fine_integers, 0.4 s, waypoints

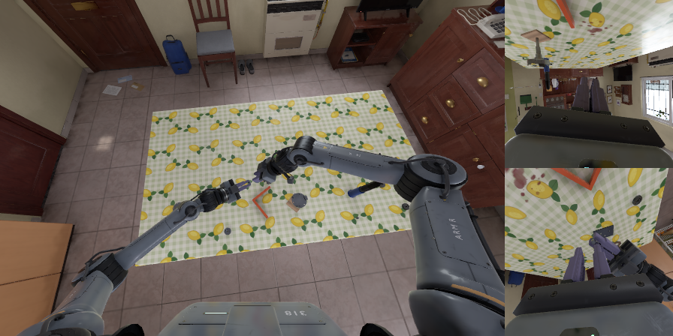R 452 -20 260, -1 49 -87, -97 22 13, 20. L 437 26 199, 49 -74 -46, 87 44 22, 8. Base. Head 0 69. Camera 216 0 979, 36 0 -93, 0 -100 0
45166,-2038,25991,-16902,22011,5829,2016,43727,2636,19859,12093,16891,-4545,807,0,0,0,-4,12000

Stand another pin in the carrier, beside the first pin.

45136,-1563,25297,-16860,21990,5826,2016,44479,1421,20424,12058,16476,-4502,9,-5,-4,-3,-23,12000
